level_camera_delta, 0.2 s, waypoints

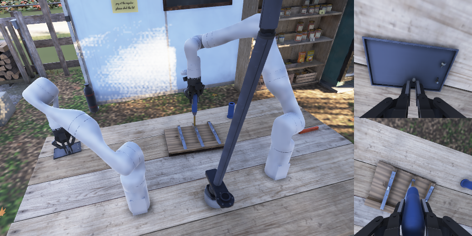R 70 613 1092, 1 100 0, 86 -1 52, 32. L -658 806 921, 12 98 -19, 86 0 52, 10. Camera 1596, -3 56 83, 100 5 0

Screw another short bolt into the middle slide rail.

R501505500500500500490 L500501499500500500501
